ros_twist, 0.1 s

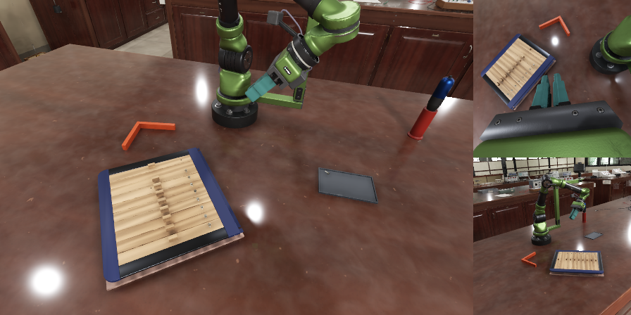R 253 120 235, 1 -68 -74, -100 2 -3, 11. Camera 785 231 508, -72 -20 -66, -29 96 2

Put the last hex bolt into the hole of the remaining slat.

twist: {linear: {x: -0.062, y: 0.243, z: -0.040}, angular: {x: 0.71, y: -0.17, z: -0.85}}
gripper: {position: 0.011}
